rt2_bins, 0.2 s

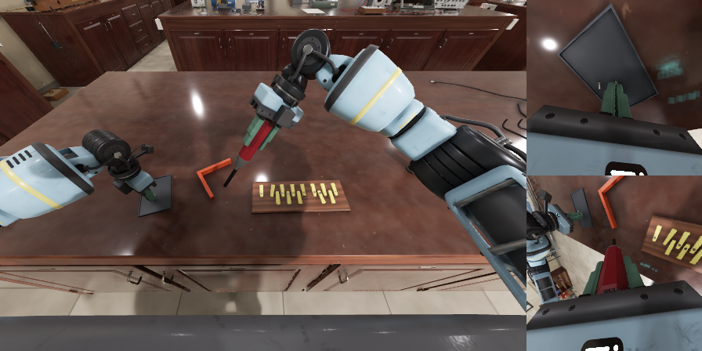R 551 20 221, -22 55 -81, 31 -75 -59, 33. L 525 365 18, 0 0 -100, -50 -87 0, 2. Base. Head 0 50. Camera 205 0 506, 64 0 -77, 0 -100 0

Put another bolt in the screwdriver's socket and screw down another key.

0 128 128 128 128 128 128 255 127 122 140 123 125 124 254 128 128 128 128 128
